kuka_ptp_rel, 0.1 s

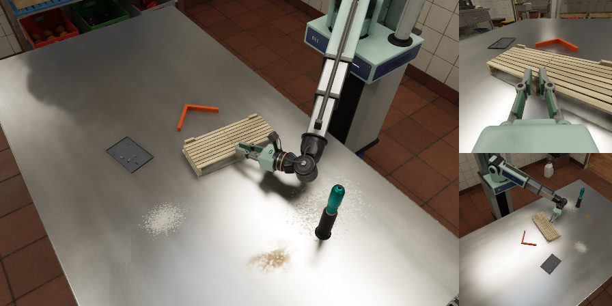R joints -34 69 119 119 -78 -97 -67, 683 158 57, 40 -91 -15, -92 -40 -2, 13. Torso joints 605. Base. Camera 1202 821 987, -38 -54 -75, -82 58 0

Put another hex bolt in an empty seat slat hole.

PTP_REL {A1 -0.04, A2 0.29, A3 -0.7, A4 -0.7, A5 -0.02, A6 -0.10, A7 -0.27}
